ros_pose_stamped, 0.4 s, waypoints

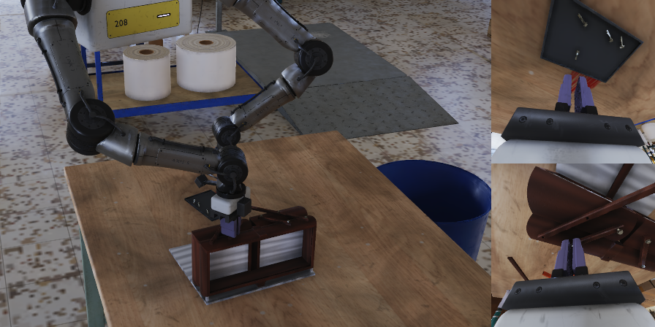R 511 -16 185, 0 1 -100, -37 93 1, 5. L 143 222 63, 0 0 -100, -97 -24 0, 10. Base. Camera 1778 -906 1174, -71 52 -46, 58 81 2
right_pose: {position: {x: 0.5113, y: -0.0161, z: 0.1855}, orientation: {x: -0.188, y: 0.982, z: 0.003, w: 0.001}}
right_gripper: {position: 0.0045}
left_pose: {position: {x: 0.1434, y: 0.2221, z: 0.0633}, orientation: {x: -0.788, y: 0.615, z: 0.000, w: 0.003}}
left_gripper: {position: 0.0100}
base: {forward: 0.0000, left: 0.0000, turn_left: 0.000}

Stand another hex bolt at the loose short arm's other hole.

right_pose: {position: {x: 0.5104, y: -0.0174, z: 0.1830}, orientation: {x: -0.148, y: 0.989, z: 0.003, w: 0.001}}
right_gripper: {position: 0.0000}
left_pose: {position: {x: 0.1434, y: 0.2213, z: 0.0625}, orientation: {x: -0.788, y: 0.615, z: 0.002, w: 0.004}}
base: {forward: 0.0001, left: 0.0002, turn_left: 0.000}
